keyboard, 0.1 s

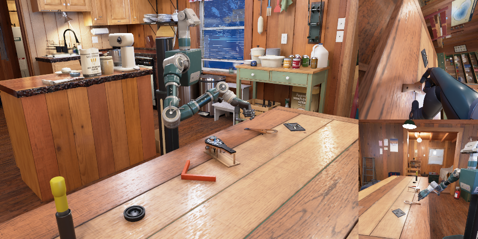R 343 508 1512, 13 82 -56, 98 -1 22, 31, tips 16 15 107, 16 78 108, 7 43 74, -10 41 66, -21 39 60. Base. Camera 558, -1 30 95, 100 4 0

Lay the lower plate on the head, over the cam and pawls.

> d1 s3 i2 e5
